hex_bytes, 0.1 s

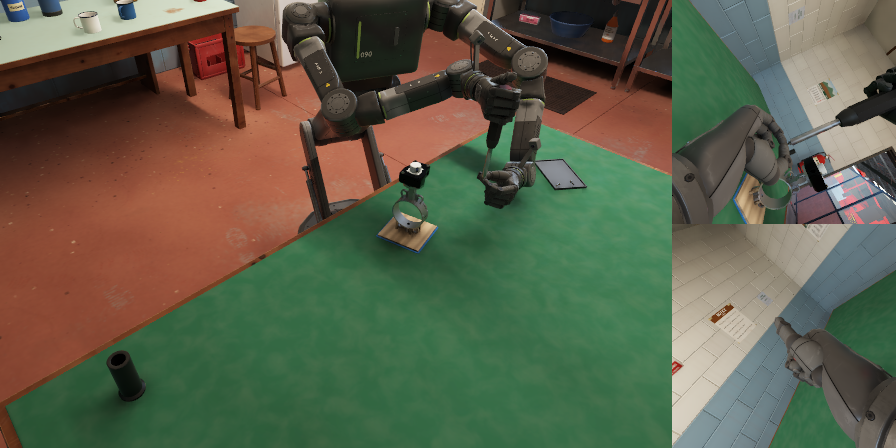R 409 463 955, 83 -6 -56, -56 -12 -82, 0, tips 66 95 80, 22 39 69, 5 36 65, -11 35 65, -29 46 73. L 345 684 978, -93 -31 -21, -22 1 98, 0, tips 18 -41 106, 19 -53 107, 7 -44 68, -10 -41 61, -21 -40 55. Base. Camera 835, 0 64 77, 100 0 0

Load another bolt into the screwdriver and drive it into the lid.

7F080C7FB800800800FFF800800800800800800800800800800800800800800800800800800800800800FFF800800800800800800800800800800800800800800800800800800
